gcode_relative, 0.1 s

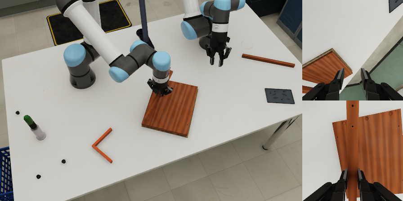R 391 -71 128, -11 3 -99, 71 70 -5, 20. L 372 245 219, 50 -19 -84, 79 49 36, 40. Camera 1102 -385 1228, -52 19 -83, 35 94 0

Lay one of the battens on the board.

T1 G91 G1 X-3.6 Y-3.2 Z-12.7 A-0.5 B-1.4 C2.3 S0.2
T2 G91 G1 X-4.2 Y18.1 Z-4.6 A-2.0 B2.8 C5.5 S39.9
